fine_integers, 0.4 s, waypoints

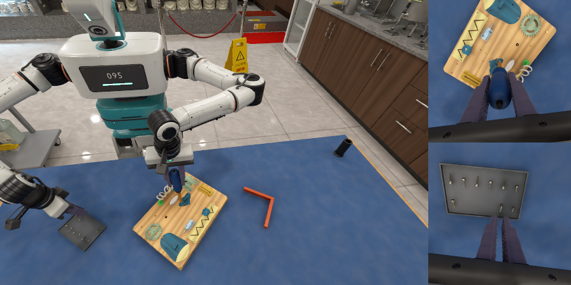R 431 -203 40, -16 13 -98, -64 -77 0, 9. L 444 175 196, 0 0 -100, 1 -100 0, 33. Base. Camera 801 238 768, -67 12 -73, 15 99 2
43096,-20255,4036,-28753,10357,2950,946,44380,17545,19627,-31397,-174,55,3257,0,0,0

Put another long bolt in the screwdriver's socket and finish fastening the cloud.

43619,-20538,2941,-28415,11249,3011,973,44431,17455,18996,-31397,-174,50,2259,-5,0,-3
